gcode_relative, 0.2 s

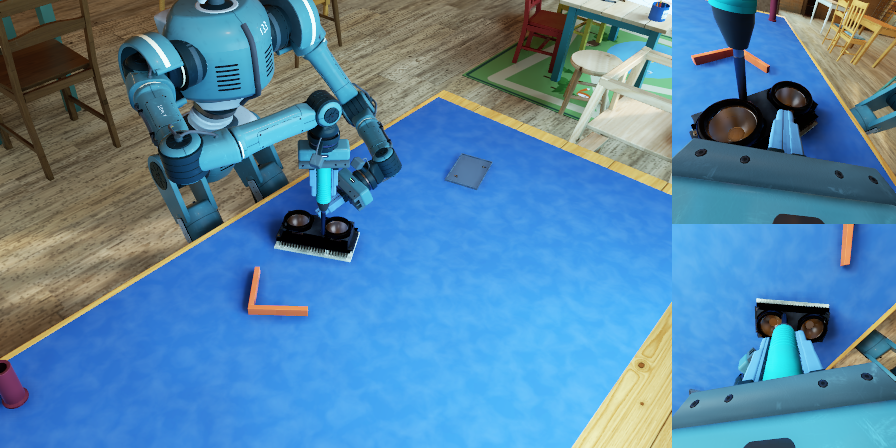R 444 -65 188, 1 -1 -100, -68 -73 0, 34. L 393 -20 67, -25 -88 -39, -96 27 0, 0. Base. Camera 1231 -883 1056, -51 56 -65, 73 68 2

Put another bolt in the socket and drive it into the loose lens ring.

T1 G91 G1 X0.0 Y0.0 Z0.0 A0.0 B0.0 C0.0 S0.0
